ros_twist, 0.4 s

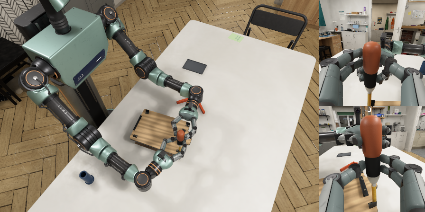R 668 -82 208, 19 98 -2, 98 -19 3, 23, tips 0 -19 144, 12 22 146, -12 21 146. L 669 -69 255, 15 -99 3, -99 -15 -1, 28, tips 0 22 145, 12 -23 146, -12 -23 146. Base. Camera 831 -444 1088, -32 46 -83, 86 51 -5

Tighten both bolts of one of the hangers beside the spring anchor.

right_twist: {linear: {x: 0.000, y: 0.000, z: 0.000}, angular: {x: 0.00, y: 0.00, z: 0.00}}
right_gripper: {position: 0.008}
right_thumb: {thumb_x: 0.000, thumb_y: 0.000, thumb_z: 0.000}
right_index: {index_x: 0.000, index_y: 0.000, index_z: 0.000}
right_middle: {middle_x: 0.000, middle_y: 0.000, middle_z: 0.000}
left_twist: {linear: {x: 0.000, y: 0.000, z: 0.000}, angular: {x: 0.00, y: 0.00, z: 0.00}}
left_gripper: {position: 0.013}
left_thumb: {thumb_x: 0.000, thumb_y: 0.000, thumb_z: 0.000}
left_index: {index_x: 0.000, index_y: 0.000, index_z: 0.000}
left_middle: {middle_x: 0.000, middle_y: 0.000, middle_z: 0.000}
cmd_vel: {linear: {x: 0.000, y: 0.000}, angular: {z: 0.000}}
